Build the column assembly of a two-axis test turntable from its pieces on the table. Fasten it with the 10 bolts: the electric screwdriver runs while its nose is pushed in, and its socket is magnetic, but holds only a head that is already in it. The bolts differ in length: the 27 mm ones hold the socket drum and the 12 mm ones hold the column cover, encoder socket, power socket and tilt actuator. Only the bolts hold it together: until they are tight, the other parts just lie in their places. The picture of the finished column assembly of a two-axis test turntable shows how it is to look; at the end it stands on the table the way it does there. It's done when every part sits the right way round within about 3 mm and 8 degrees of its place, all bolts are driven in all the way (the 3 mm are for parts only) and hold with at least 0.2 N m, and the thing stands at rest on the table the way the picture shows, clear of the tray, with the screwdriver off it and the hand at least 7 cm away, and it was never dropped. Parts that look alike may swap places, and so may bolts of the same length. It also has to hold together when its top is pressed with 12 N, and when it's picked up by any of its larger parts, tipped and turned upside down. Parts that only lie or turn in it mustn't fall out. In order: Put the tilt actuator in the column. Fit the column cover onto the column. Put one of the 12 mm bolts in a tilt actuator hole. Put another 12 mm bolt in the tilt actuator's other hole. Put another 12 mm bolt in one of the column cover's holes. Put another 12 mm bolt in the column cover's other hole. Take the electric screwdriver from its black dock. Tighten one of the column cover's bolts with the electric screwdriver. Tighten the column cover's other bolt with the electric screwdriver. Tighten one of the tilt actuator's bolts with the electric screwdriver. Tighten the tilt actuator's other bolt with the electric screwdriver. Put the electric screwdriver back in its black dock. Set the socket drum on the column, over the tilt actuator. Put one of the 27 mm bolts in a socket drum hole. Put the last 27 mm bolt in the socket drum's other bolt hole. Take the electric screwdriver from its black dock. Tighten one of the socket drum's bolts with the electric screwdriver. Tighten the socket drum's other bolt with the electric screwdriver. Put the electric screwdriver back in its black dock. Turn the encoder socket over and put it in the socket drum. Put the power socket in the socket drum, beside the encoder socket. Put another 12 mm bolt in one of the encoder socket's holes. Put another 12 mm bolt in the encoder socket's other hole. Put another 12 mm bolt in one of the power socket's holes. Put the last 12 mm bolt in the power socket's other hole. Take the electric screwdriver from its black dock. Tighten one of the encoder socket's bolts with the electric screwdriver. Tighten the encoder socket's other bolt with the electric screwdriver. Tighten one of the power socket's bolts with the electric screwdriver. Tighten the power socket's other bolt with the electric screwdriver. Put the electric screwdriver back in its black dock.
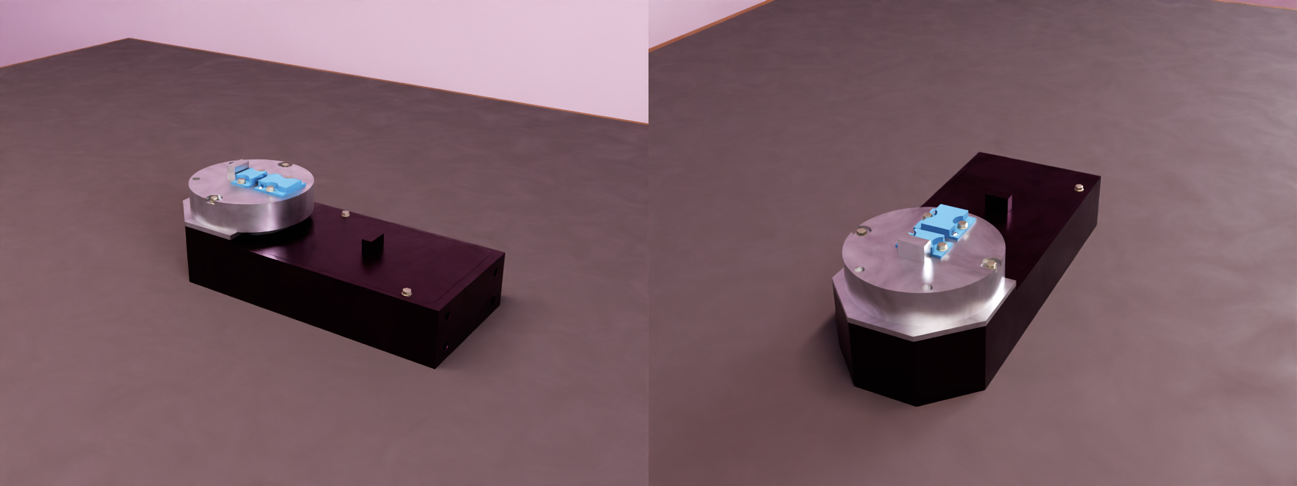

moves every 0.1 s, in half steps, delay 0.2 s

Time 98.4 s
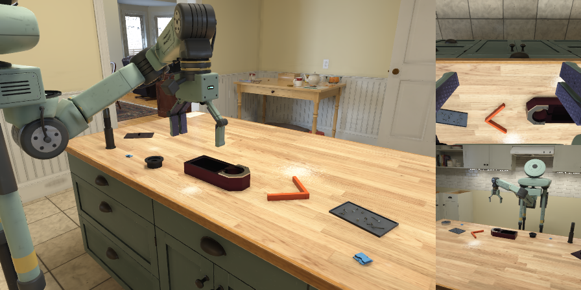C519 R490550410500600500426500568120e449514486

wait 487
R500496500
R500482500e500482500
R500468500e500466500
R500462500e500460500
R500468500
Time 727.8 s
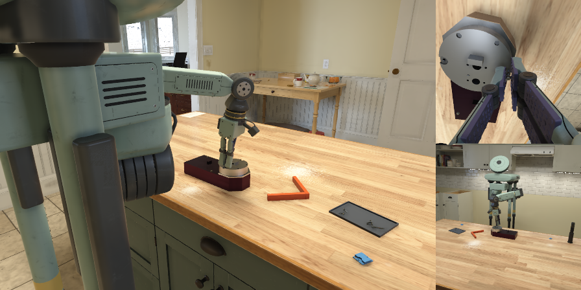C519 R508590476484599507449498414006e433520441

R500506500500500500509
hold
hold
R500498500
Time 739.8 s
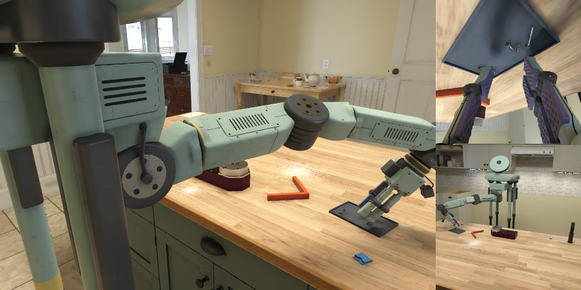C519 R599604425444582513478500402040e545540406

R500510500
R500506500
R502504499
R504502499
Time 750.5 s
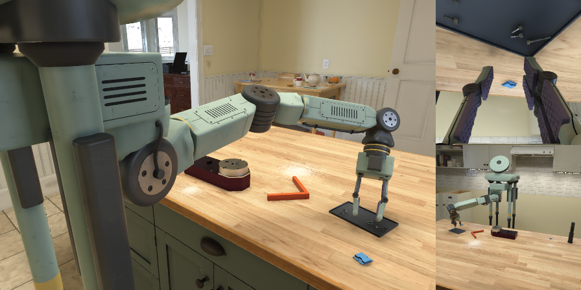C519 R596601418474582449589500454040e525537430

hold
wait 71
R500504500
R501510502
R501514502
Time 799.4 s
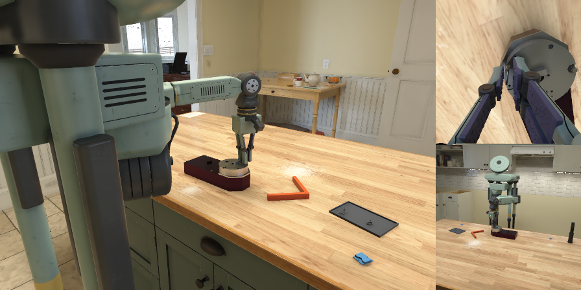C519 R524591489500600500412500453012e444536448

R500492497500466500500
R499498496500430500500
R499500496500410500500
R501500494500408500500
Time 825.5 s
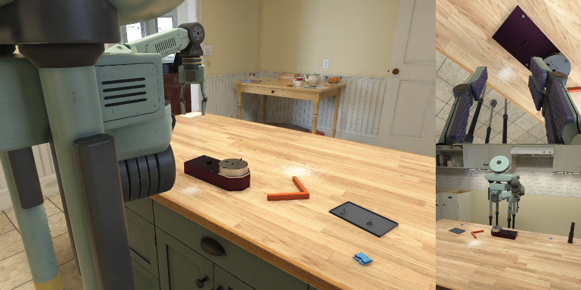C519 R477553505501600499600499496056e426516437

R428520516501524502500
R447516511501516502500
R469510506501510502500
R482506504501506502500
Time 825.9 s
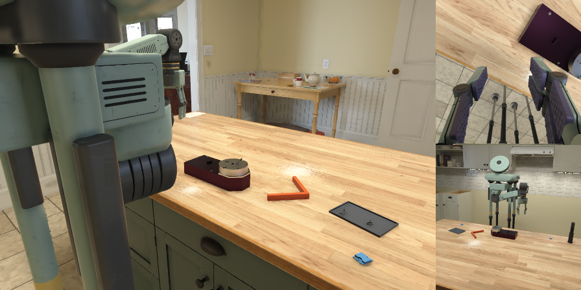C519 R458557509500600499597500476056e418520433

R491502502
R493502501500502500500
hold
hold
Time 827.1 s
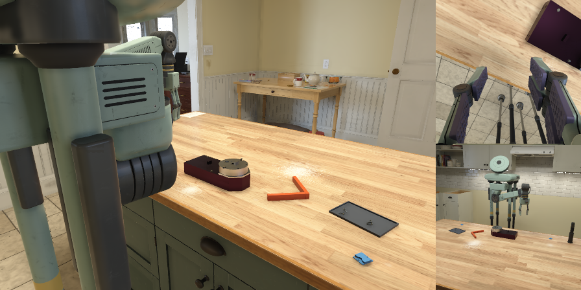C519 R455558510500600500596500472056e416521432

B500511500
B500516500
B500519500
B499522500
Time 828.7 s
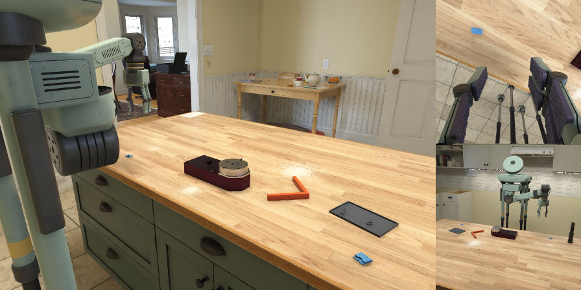C519 R419558543500600500596500472056e380521465

B499546500
B499546500
B499545500
B500544500
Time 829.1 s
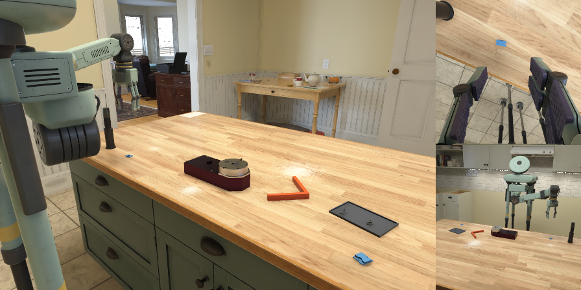C519 R404558556500600500596500472056e366521478

B500542500
B500540500
B499538500
B499537500
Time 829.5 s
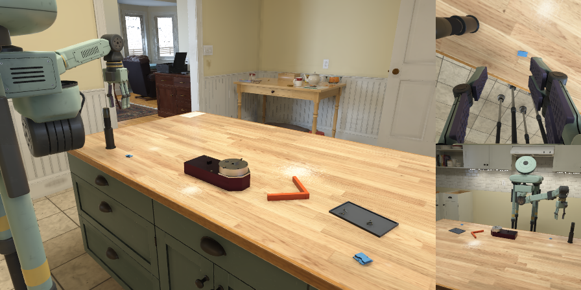C519 R393558567500600500596500472056e355521487

B499535500
B500532500
B500528500
B500525500
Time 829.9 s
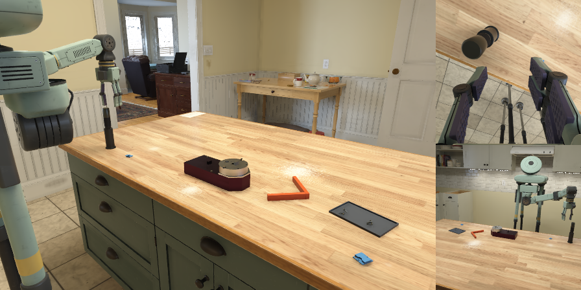C519 R381558577500600500596500472056e344521498

B499521500
B499517500
B500514500
B500511500
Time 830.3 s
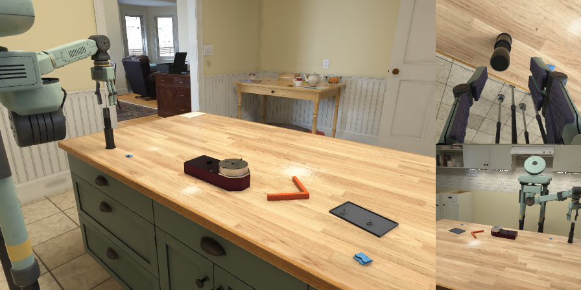C519 R374558583500600500596500472056e336521505

B500507500
hold
hold
hold
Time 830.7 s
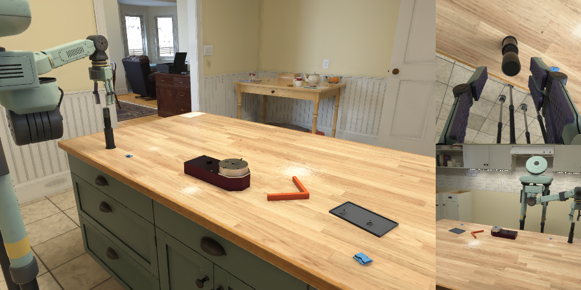C519 R371558586500600500596500472056e332521508

hold
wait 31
R500502500
R502506499
R502514496
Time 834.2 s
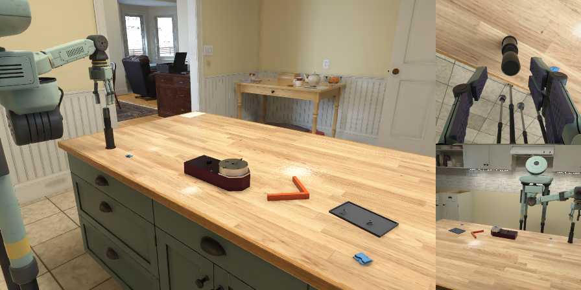C519 R371558586500600500596500472056e332521508

R502518496
R502524496
R502534499
R503542500
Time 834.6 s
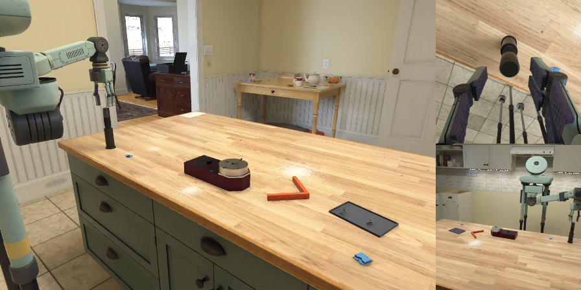C519 R371561585499600500596500472056e331522508

R501542502
R500536500
R500528500
R500518500
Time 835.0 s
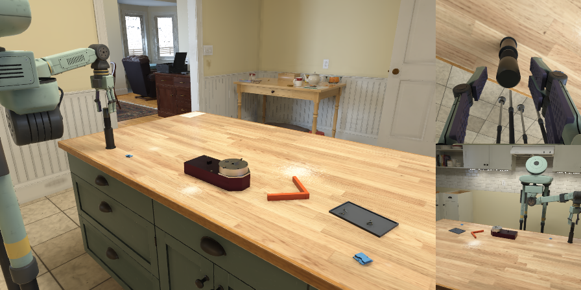C519 R372569585499600500596500472056e329527508

hold
R500502500
R500500500500500500460
R500500500500500500460
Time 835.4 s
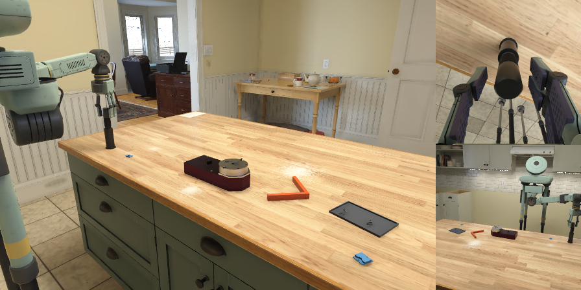C519 R372573585499600500596500472056e329528508

R500500500500500500460
R500500500500500500460
R500500500500500500461
hold
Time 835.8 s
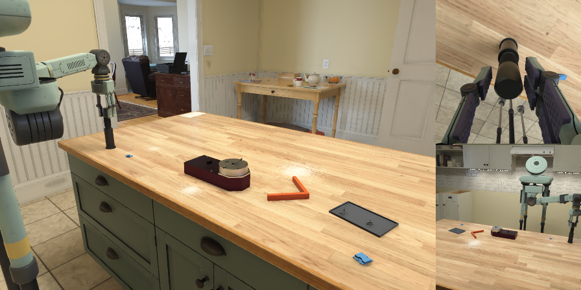C519 R372573585499600500596500472035e329528508

hold
hold
hold
hold
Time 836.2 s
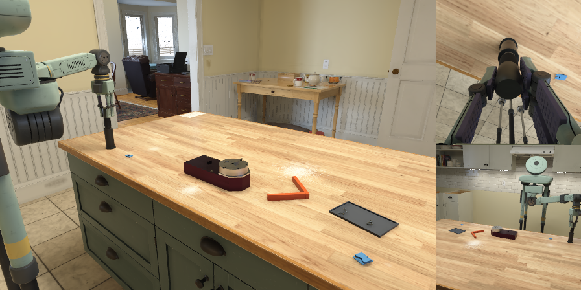C519 R372573585499600500596500472030e329528508

hold
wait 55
R500492500
R500480500
R500470500
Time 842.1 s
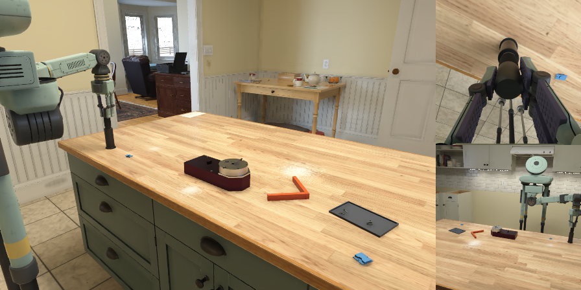C519 R372573585499600500596500472030e329528508

R500466500
R498458501
R500450503
R501436502
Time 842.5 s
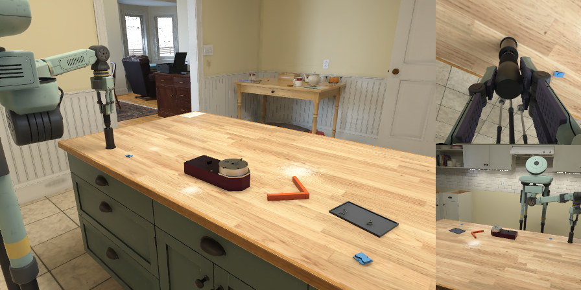C519 R371567585499600500596500472030e330524508

R501426502
R506418495
R516418488
R539432469
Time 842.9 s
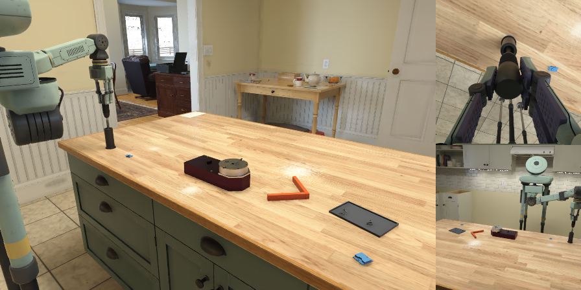C519 R372555586500600500596500472029e333519508

R563454448
R576468435
R578470431
R578472431
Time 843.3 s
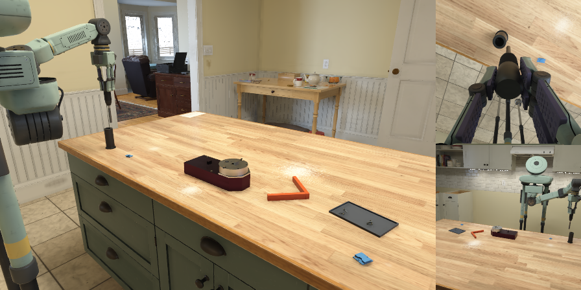C519 R379541580499600500596501472029e336512507

R576478432
R578480434
R582482433e520494510
R582484436
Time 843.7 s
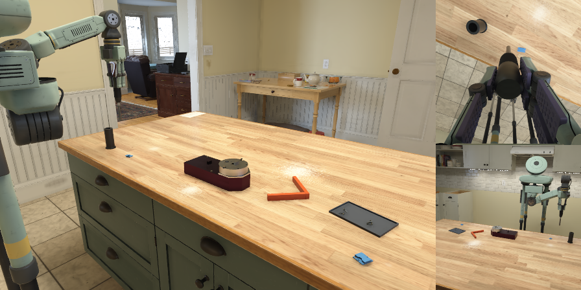C519 R398535564499600500596501472029e338506505

R583488437
R582490436e533488512
R580492434
R582494433e540496519
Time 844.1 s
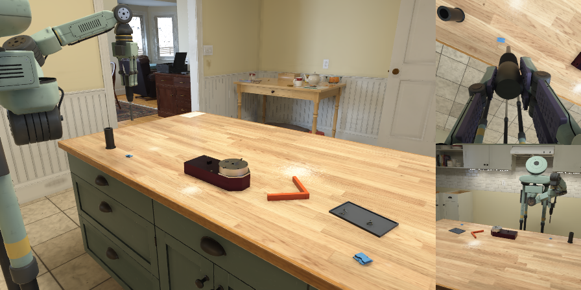C519 R415533550499600500596501472030e344504507

R582494436
R583496434
R582498433
R581500431
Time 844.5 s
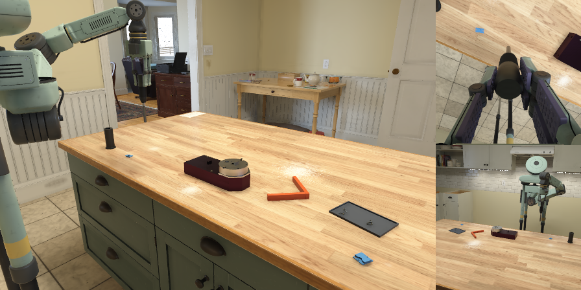C519 R432532536499600500596501473030e353502511

R581502431
R581502431e567506521
R582502430e574514523
R581504431
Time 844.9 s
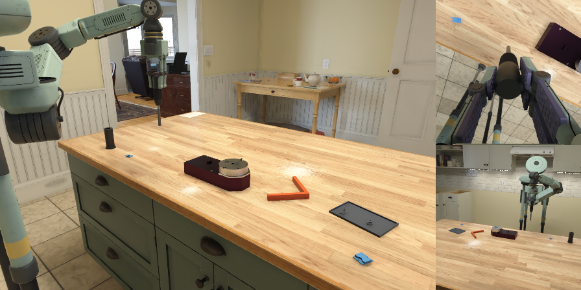C519 R449532522499600500596501473030e366499513

R579508432e577500508
R578510434e581516512
R579514435
R577520437
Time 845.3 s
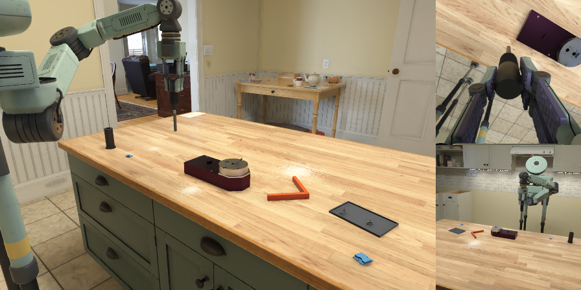C519 R466533507499600500596501472030e383500516

R578526434e577500491
R576528435e582516494
R578528434e590532495
R574526439
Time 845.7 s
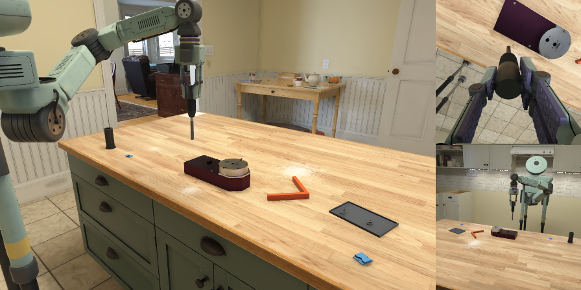C519 R482538494499600500596501473030e400501514

R569524443
R562522449
R549520459
R535516473
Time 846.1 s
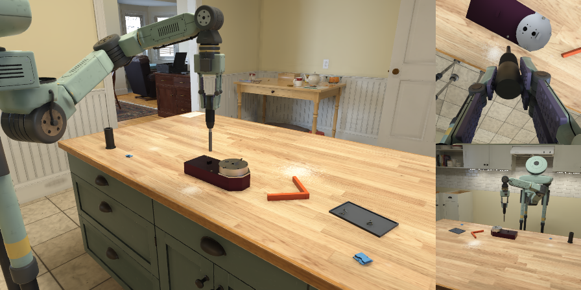C519 R498544481499600500596501472030e417505510

R522512483
R509510493
R503508498
hold
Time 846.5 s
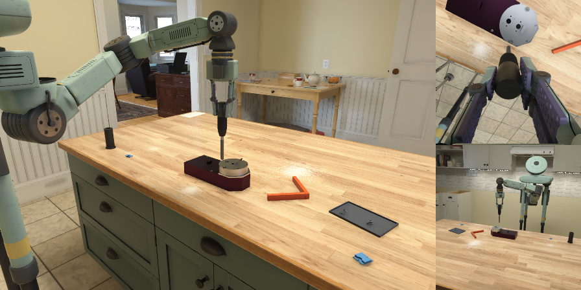C519 R505548475499600500596500472030e423506508

R500500500
hold
hold
hold
hold
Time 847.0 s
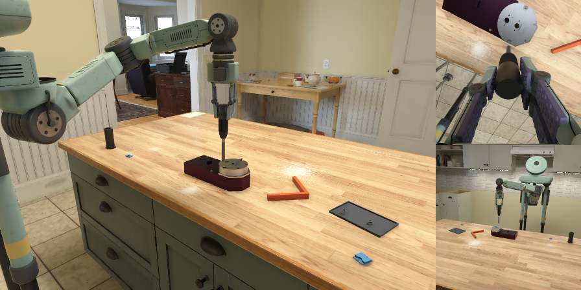C519 R505549475500600500596500472030e423506508

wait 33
R501502502
R502508506
R505514509
R504516512
R504514512502500499500
R502510506
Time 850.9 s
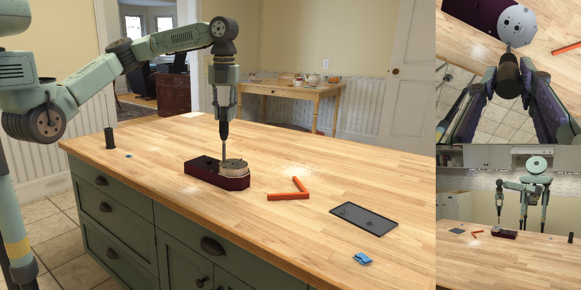C519 R505551476500600500596500472030e423507508

R500506500
R500506500
R500506500
R500506500e504512505
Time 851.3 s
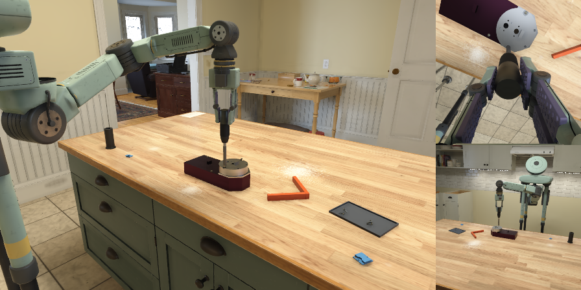C519 R506553477500600501596500472030e423508509

R500510500
R501512502
R501512502
R498512501
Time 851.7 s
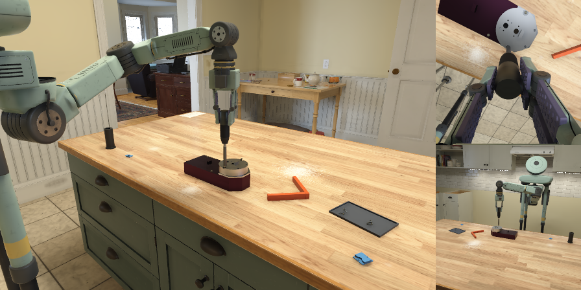C519 R506554477500600500596500472030e423510510

R498512501
hold
hold
R501512502
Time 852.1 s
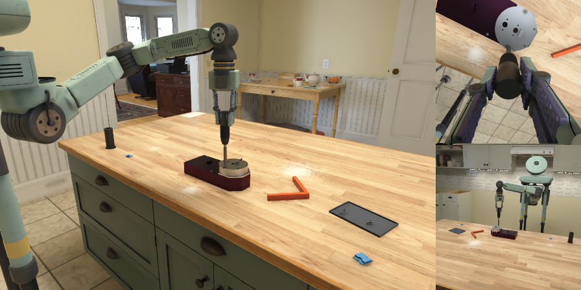C519 R506554477500600499596500472030e423510510

hold
R501512502
hold
hold
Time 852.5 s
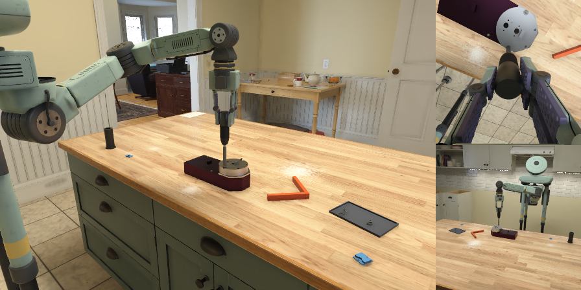C519 R506555477500600500596500472030e423510510

hold
hold
hold
hold
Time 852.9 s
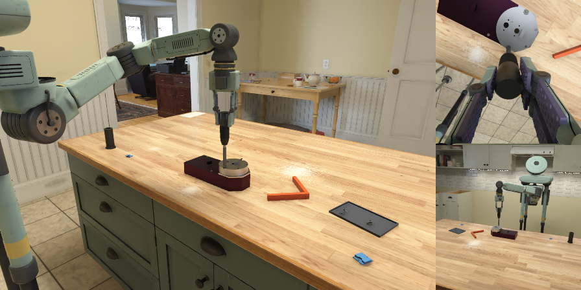C519 R506555477500600500596500472030e423510510

hold
R501510502
hold
hold
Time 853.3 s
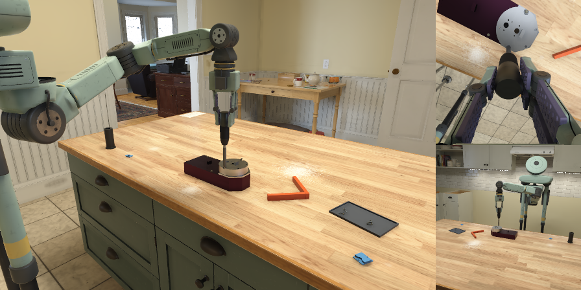C519 R506555477500600500596500472030e423510510

hold
hold
hold
R501510502
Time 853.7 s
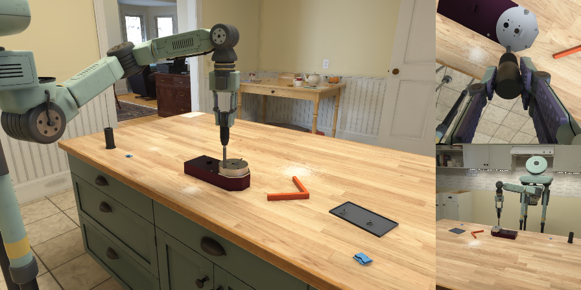C519 R506555477500600500596500472030e423510510

hold
hold
hold
hold
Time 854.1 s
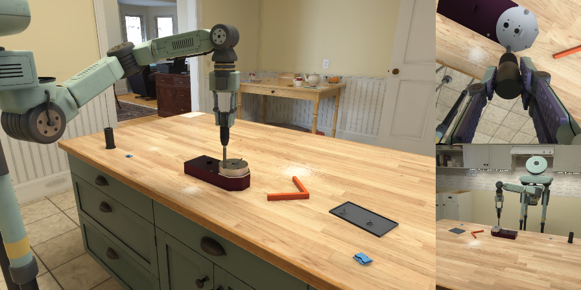C519 R506555477500600500596500472030e423510510

hold
hold
hold
hold
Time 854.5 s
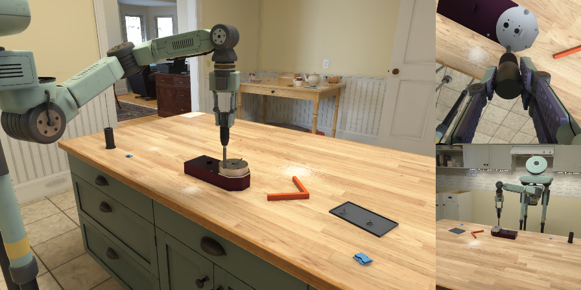C519 R506555477500600500596500472030e423511510

hold
hold
hold
hold
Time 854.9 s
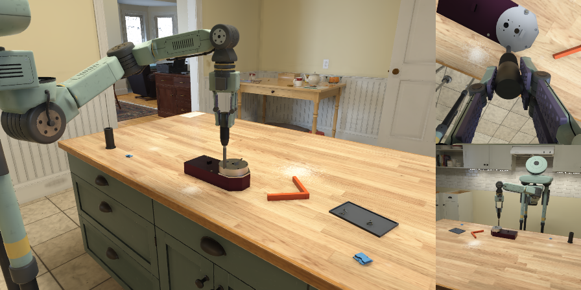C519 R506555477500600500596500472030e423511510

hold
hold
R501510502
hold
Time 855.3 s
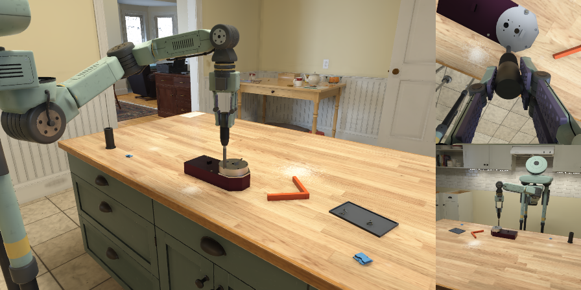C519 R506555477500600500596500472030e423511510

hold
hold
hold
R498508501
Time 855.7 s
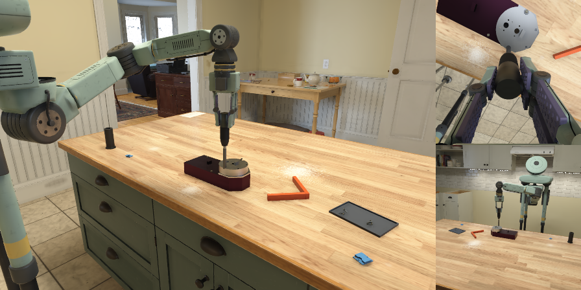C519 R506556477500600500596500472030e423511510

hold
hold
hold
hold
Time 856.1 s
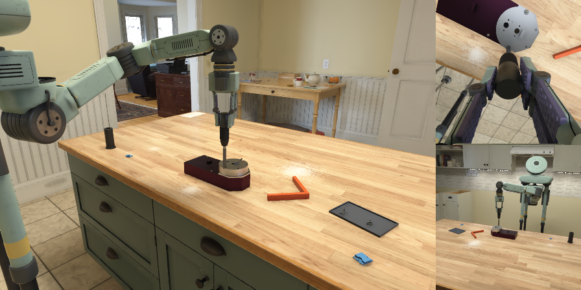C519 R506556477500600500596500472030e423511510

R501508502
R501510502
hold
hold
